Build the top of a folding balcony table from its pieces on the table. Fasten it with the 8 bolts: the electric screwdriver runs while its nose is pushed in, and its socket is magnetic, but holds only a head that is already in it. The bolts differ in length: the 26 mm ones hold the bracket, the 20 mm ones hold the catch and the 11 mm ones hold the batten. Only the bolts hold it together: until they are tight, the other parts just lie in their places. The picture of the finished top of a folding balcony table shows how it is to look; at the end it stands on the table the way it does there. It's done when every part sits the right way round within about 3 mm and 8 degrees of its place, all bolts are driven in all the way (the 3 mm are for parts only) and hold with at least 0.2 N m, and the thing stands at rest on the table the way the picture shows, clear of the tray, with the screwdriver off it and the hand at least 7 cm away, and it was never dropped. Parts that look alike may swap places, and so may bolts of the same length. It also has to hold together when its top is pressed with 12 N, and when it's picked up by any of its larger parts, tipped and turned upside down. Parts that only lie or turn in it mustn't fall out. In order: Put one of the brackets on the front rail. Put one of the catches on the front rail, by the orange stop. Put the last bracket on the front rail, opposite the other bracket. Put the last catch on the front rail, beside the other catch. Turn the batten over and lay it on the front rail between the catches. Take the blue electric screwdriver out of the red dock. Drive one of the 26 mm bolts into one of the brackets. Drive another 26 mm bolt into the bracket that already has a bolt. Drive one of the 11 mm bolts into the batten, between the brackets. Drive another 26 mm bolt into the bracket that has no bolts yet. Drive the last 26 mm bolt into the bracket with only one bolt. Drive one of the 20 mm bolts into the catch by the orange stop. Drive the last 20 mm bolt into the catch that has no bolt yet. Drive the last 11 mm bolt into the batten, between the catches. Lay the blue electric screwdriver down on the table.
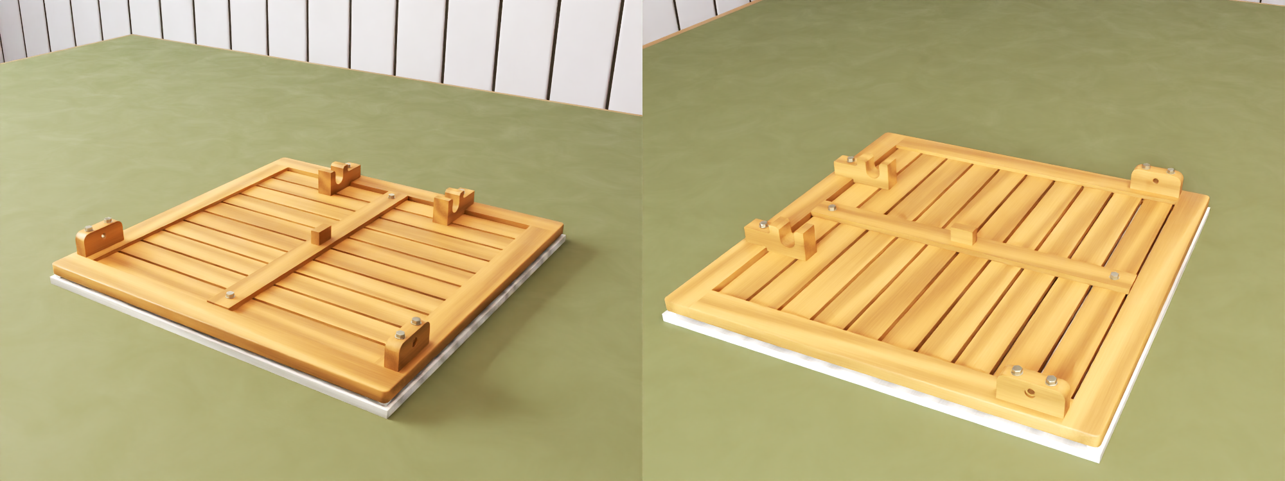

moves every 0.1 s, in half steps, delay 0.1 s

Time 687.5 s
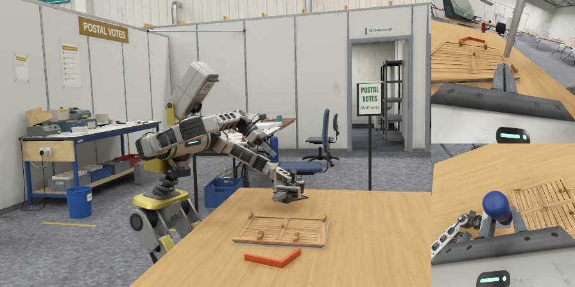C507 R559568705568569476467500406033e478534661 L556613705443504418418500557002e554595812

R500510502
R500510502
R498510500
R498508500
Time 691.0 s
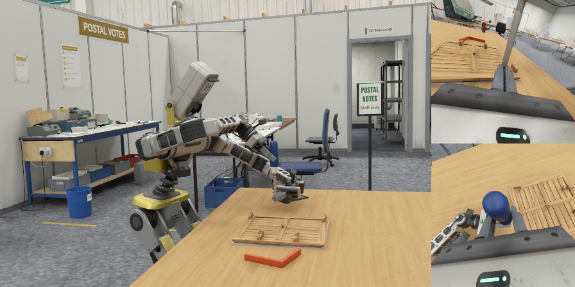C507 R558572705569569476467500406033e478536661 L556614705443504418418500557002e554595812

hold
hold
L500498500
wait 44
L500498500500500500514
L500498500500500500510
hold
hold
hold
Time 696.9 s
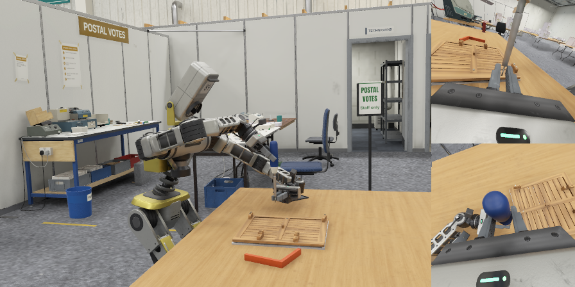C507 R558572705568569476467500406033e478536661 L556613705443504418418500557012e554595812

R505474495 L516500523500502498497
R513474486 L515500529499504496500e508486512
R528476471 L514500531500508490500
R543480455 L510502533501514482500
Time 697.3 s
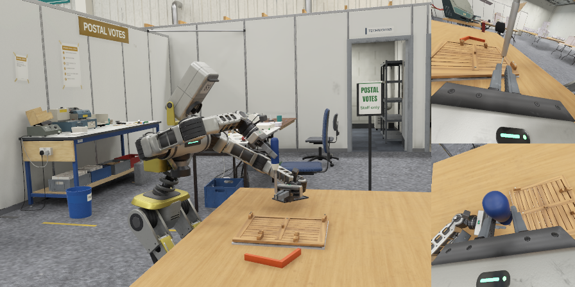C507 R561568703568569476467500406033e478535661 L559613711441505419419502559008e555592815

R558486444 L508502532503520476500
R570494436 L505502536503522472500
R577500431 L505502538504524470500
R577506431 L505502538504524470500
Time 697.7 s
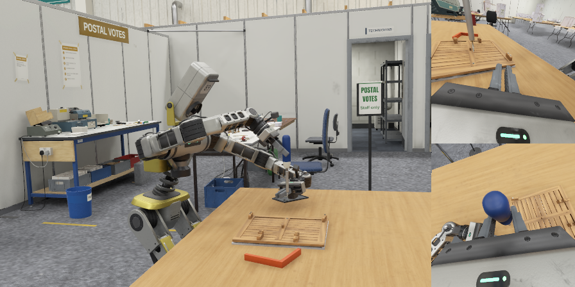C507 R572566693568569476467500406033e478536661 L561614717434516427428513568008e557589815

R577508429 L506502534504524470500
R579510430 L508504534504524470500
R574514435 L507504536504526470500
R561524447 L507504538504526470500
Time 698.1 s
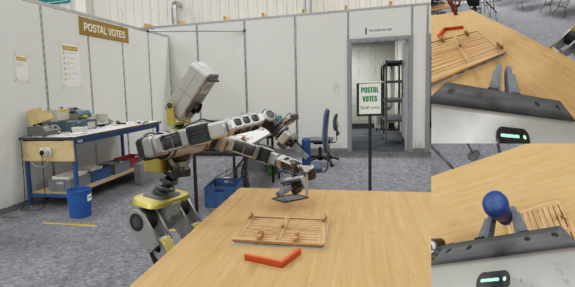C507 R588568677568569476467500406033e484540666 L563614725427533440445525580008e559583815

R544528462 L505504536504524470500
R529530477 L506504534502524470500
R516522491 L507506536502524470500
R507516497 L509506538504524470500
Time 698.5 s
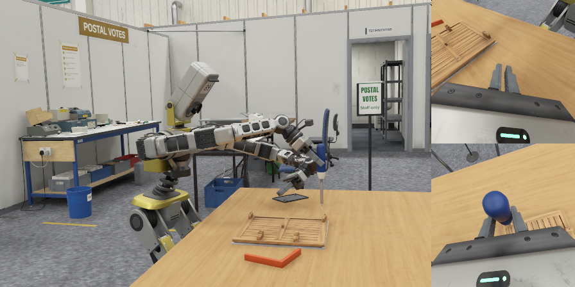C507 R599574668568569476467500406033e490545673 L564615732427550454467533588008e561579815

R500508500 L511504539504524470500
L511504539504524470500
L511506539504524470500
R500498502 L511508537504526470500
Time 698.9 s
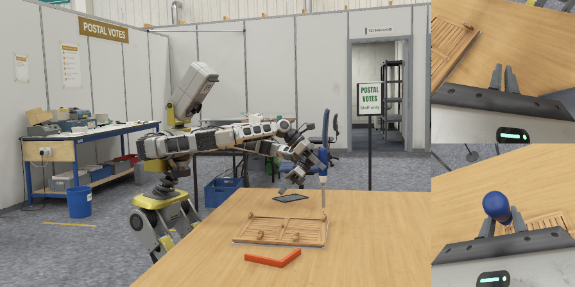C507 R599576668568569476467500406033e491547673 L567616741433567467491536593008e562574817

L512510535504526470500
L512510535504524468500
R500498502 L509510536502524468500
L509508536502524470500
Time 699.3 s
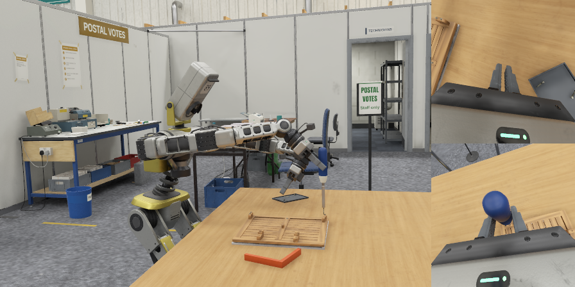C507 R599576668568569476467500406033e491547673 L569618748445581481516533593008e562571821

L512508535504524470500
L514506533504524470500
L515508536504524470500
L515508538504524470500
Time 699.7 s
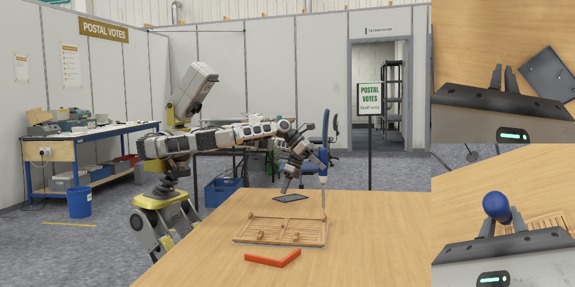C507 R599576668568569476467500406033e491547673 L572620756463592491539525589008e561568826

L515508536504524470500
L516508534502524470500
L514510531503522472500
L513514529503520474500
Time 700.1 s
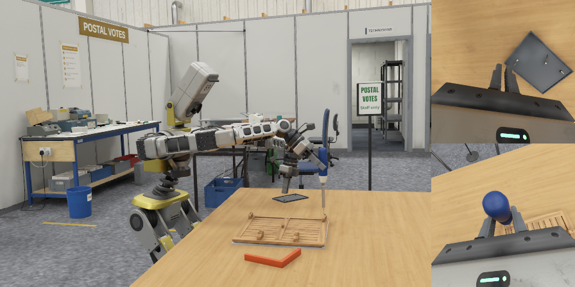C507 R599576668568569476467500406033e491547673 L575622763483599498558512580008e559566832

L510518522502518478500
L507522516501514484500
L504522509
L501520504500502498500
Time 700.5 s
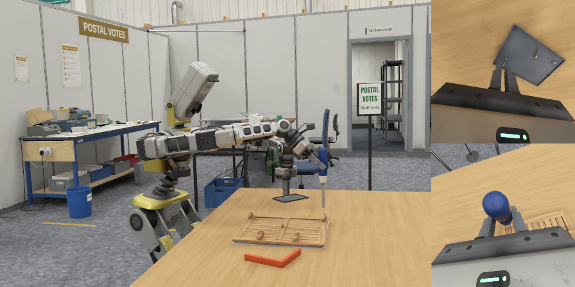C507 R599576668568569476467500406033e491547673 L577625768499600500569500572008e557566837

L502512500
L500504500
hold
hold
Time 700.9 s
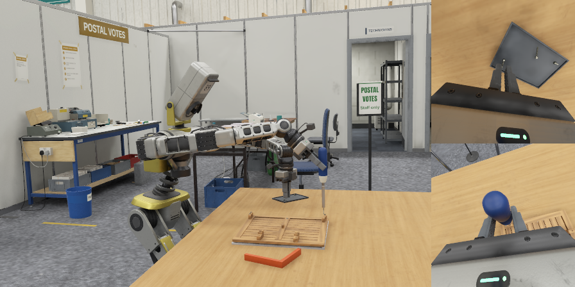C507 R599576668568569476467500406033e491547673 L578628768500600501570500571008e557567837

hold
hold
hold
L500500500
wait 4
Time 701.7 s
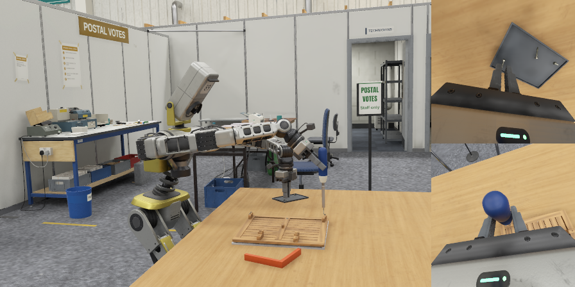C507 R599576668568569476467500406033e491547673 L578628768500600501570500571008e556567837

hold
hold
hold
hold
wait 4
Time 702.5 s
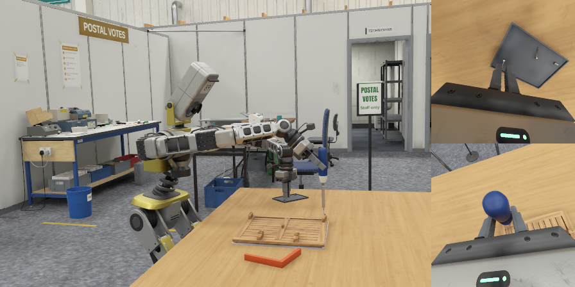C507 R599576668568569476467500406033e491547673 L578628768500600501570500571008e556567837

hold
hold
hold
hold
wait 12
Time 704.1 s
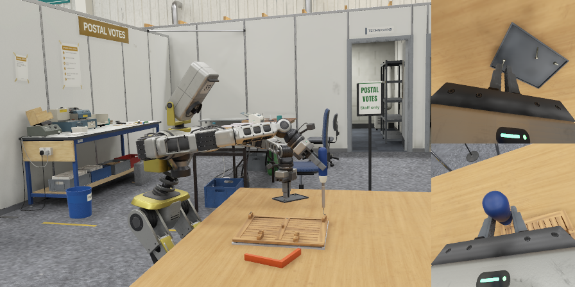C507 R599576668568569476467500406033e491547673 L578628768500600501570500571008e556567837

hold
hold
hold
hold
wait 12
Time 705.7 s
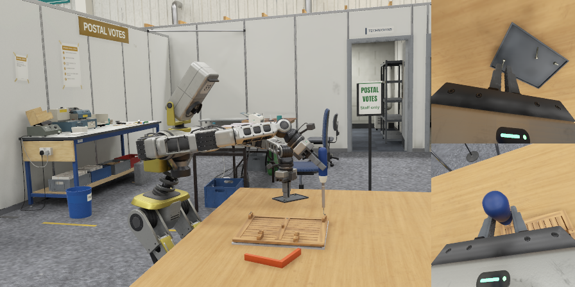C507 R599576668568569476467500406033e491547673 L578628768500600501570500571008e556567837

hold
hold
hold
hold
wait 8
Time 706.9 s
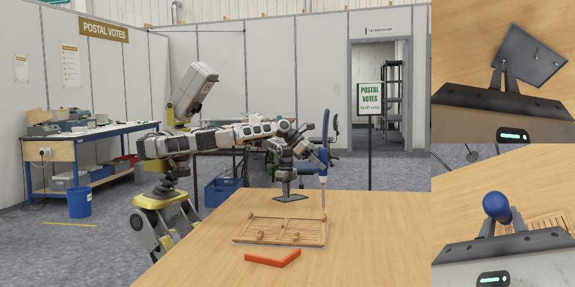C507 R599576668568569476467500406033e491547673 L578628768500600501570500571008e556567837

hold
hold
hold
hold
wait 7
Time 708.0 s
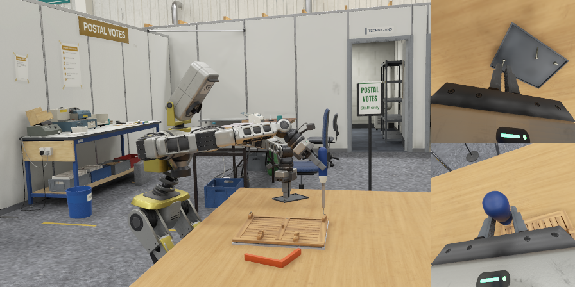C507 R599576668568569476467500406033e491547673 L578628768500600501570500571008e556567837

hold
hold
hold
hold
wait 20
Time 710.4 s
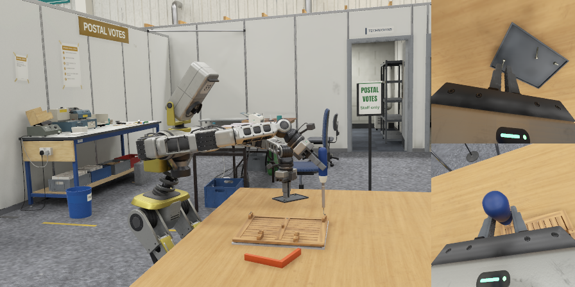C507 R599576668568569476467500406033e491547673 L578628768500600501570500571008e556567837

hold
hold
hold
hold
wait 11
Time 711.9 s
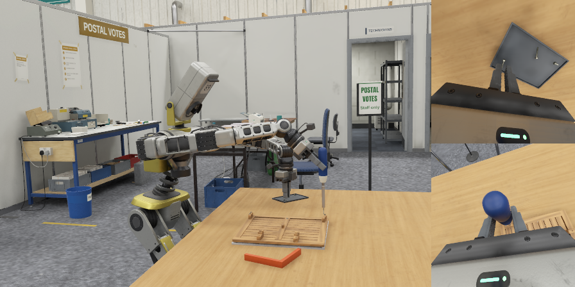C507 R599576668568569476467500406033e491547673 L578628768500600501570500571008e556567837

hold
hold
hold
hold
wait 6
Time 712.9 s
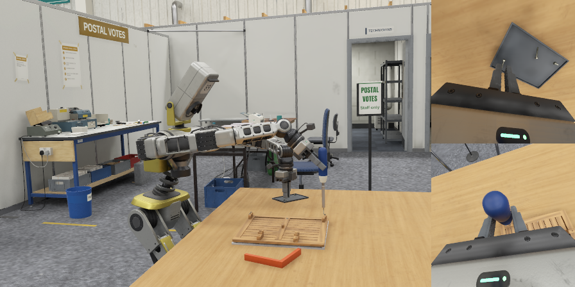C507 R599576668568569476467500406033e491547673 L578628768500600501570500571008e556567837

hold
hold
hold
hold
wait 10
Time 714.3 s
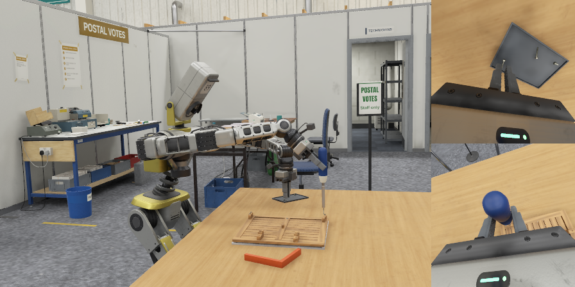C507 R599576668568569476467500406033e491547673 L578628768500600501570500571008e556567837

hold
hold
hold
hold
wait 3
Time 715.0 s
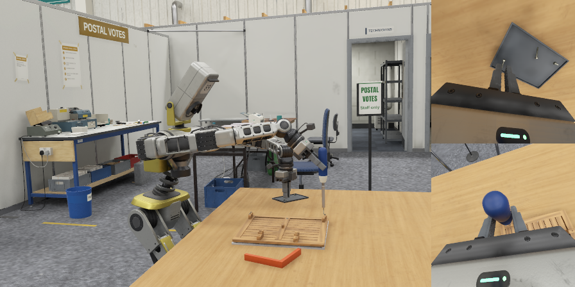C507 R599576668568569476467500406033e491547673 L578628768500600501570500571008e556567837

hold
hold
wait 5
R498500500 L498502500
R498502498 L498506500500502500500
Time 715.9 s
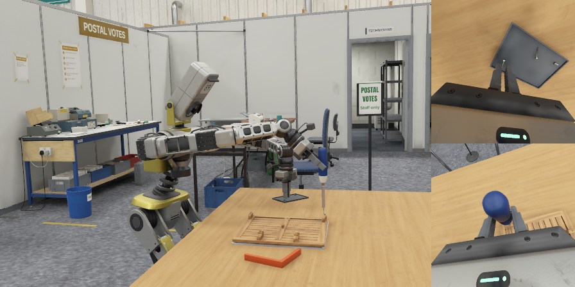C507 R599576668568569476467500406033e491547673 L578628768500600501570500571008e556567837

R500504498 L498508500500504500500
R500504500 L498510500
R500506500 L498512500
R498506500 L498512502
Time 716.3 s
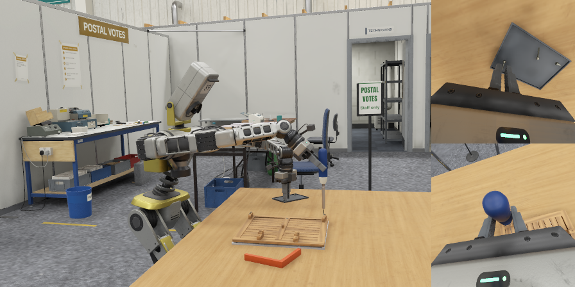C507 R599577668568569476467500406033e491547673 L577630768500600501571500570008e556567837

R500504500 L500510502e500496502
R500502502 L500508500
R500502502
R500504500 L500502500
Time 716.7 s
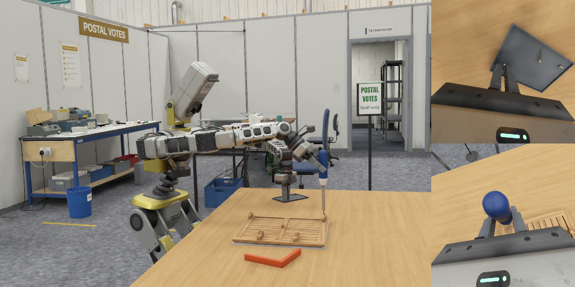C507 R599579668568569476467500406033e491548672 L577632768500600501571500570008e556567837

R500502500
L500502500
L500502500500500500497
hold
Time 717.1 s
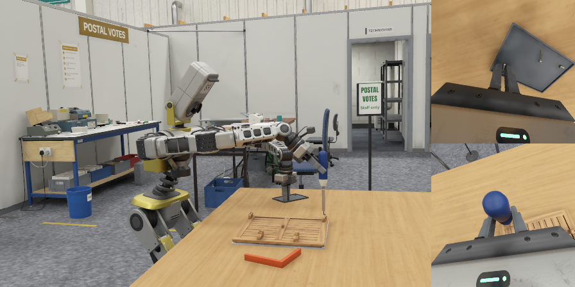C507 R599580668568569476467500406033e491548672 L577632768500600501571500570009e557567837

R500500500 L500502502500500500497
hold
hold
L500502500500500500508
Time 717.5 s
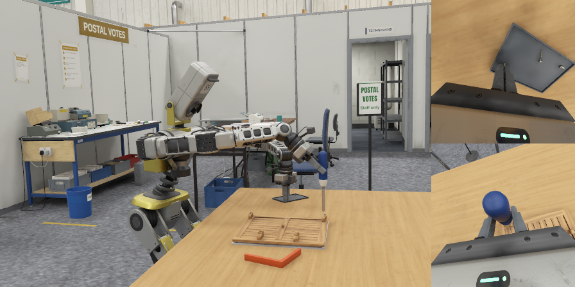C507 R599580668568569476467500406033e491548672 L577632768500600500571500570002e556567837

hold
hold
R500498500
hold
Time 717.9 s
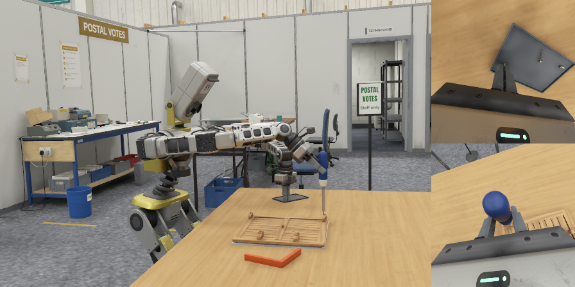C507 R599580668568569476467500406033e491548672 L577632768500600500571500570002e556567837

hold
hold
hold
hold
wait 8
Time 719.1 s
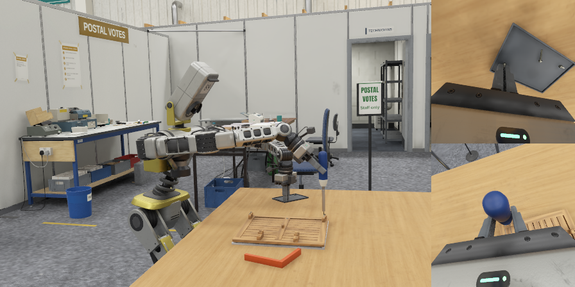C507 R599580668568569476467500406033e491548672 L577632768500600500571500570002e556567837

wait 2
L500500500
R498500500 L500498500
R498504500 L500492500
R498506498 L500482500
R500506498 L499478496500498502500
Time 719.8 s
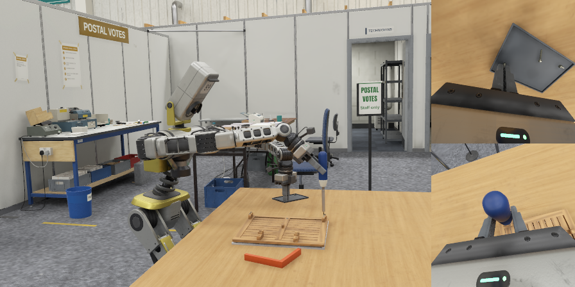C507 R599580668568569476467500406033e490549672 L577631768500600500571500570002e556567837

R502504498 L495478493499496506500
R504504501 L491480486499490514500
R504504501 L486482477498484520500
R502506500 L484484468499480524500
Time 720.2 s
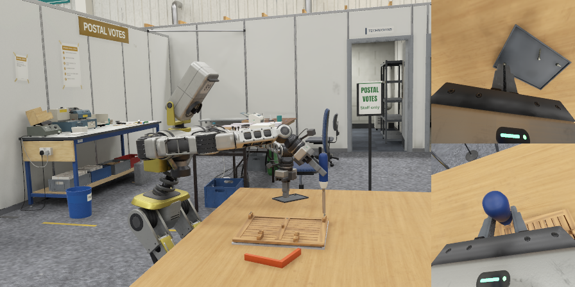C507 R600582667568569476467500406033e491549673 L576627767495600500568504573002e557566836

R500506500 L481486462499476528500
R500506500 L481486460496474530500
R500504498 L483486462496474530500
R498506500 L483486464496476530500
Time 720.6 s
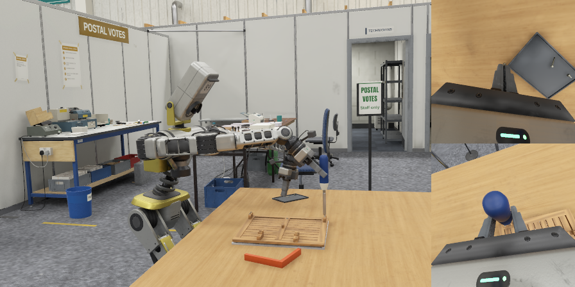C507 R600583667568569476467500406033e491550673 L572624759476597496553517583002e560568829

R498508502 L483488460496476532500
R498510502 L486490458496476532500
R500514500 L487492461498476530500
R498512500 L485490460498476530500
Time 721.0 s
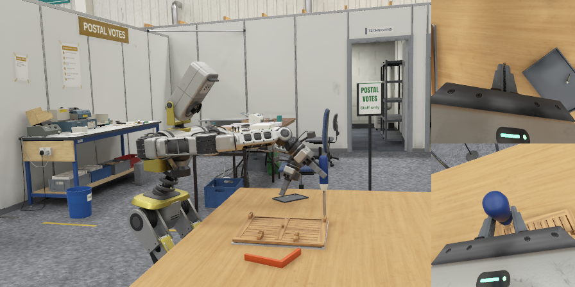C507 R600584668569568476467500406033e491551672 L569621751455589487532529590002e561570823

R498512500 L486490458496474530500
L484490458496474530500
R500512500 L484490458498476530500
L486490458498476530500
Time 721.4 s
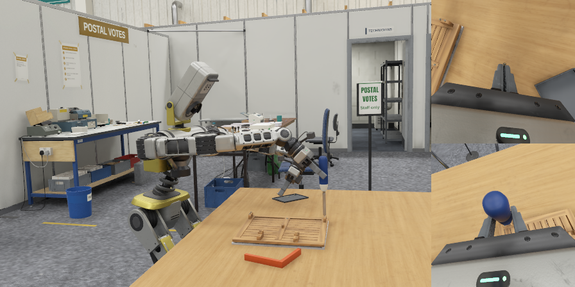C507 R600584668569568476467500406033e490551672 L566619743440577476508535593002e562573818

R500512500 L487490461496474530500e500512488
L489492463496474530500
L487492461496476530500
L488492459496476532500
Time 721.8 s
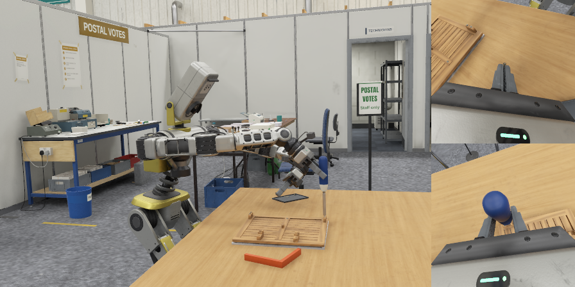C507 R600584668569568475467500406033e491551672 L563617734431562463483536592002e561576815

L490492457498474532500
R500512500 L490492457498474530500
L490494457496476530500
L492494460496476530500
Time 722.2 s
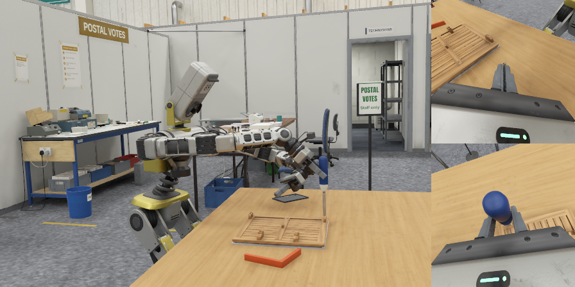C507 R600584668569568476467500406033e491551672 L560615725427544449459531586002e560581813

R500512498 L492494460498474530500
L492494460498474530500
L493496462496476530500
L495498462496476530500
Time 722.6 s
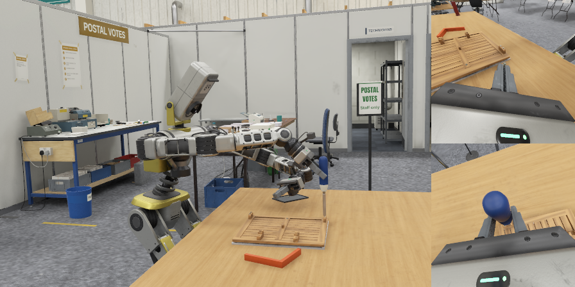C507 R600585668569568476467500406033e491551672 L558614717429527434438521576002e558587813

L495496460496474530500
R500512500 L495496462497476528500
L496496469497480524500
L496498479499486518500
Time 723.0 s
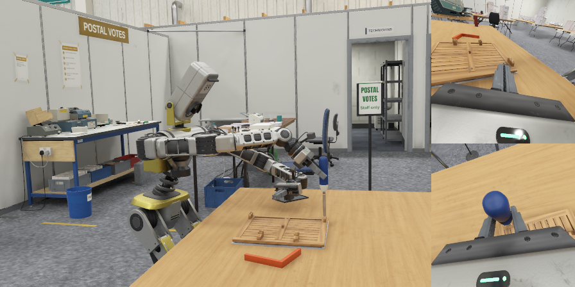C507 R600585668569568476467500406033e491551672 L556613709438511422422507563002e555593813

R500512500 L498500487500492512500
hold
L500502498500498502500
hold
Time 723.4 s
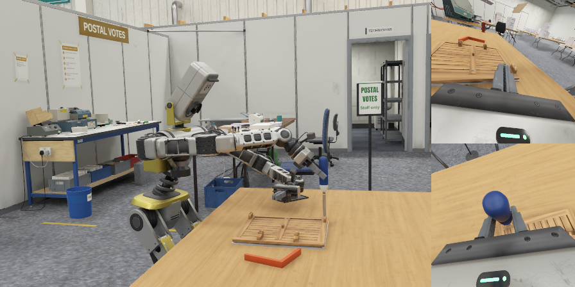C507 R600585668569568476467500406033e491551672 L556612705443504418418500557002e554595813

R500512498
hold
R500512500
hold
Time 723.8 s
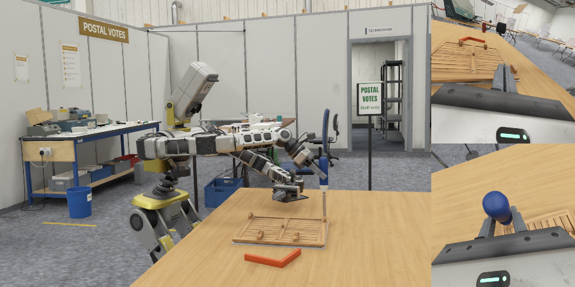C507 R600585667569568476467500406033e491551672 L556613705444504418417500556002e553595813

hold
R498512500
hold
hold
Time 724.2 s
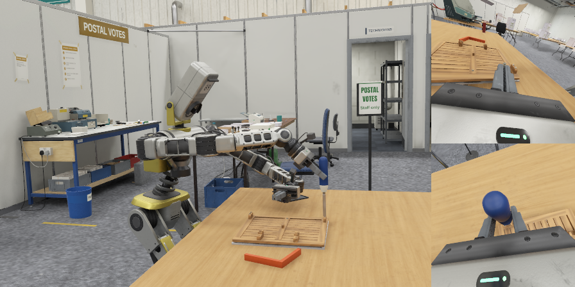C507 R600585668569568476467500406033e491551672 L556613705443504418418500557002e553595813

R500512498
hold
R500512500
hold
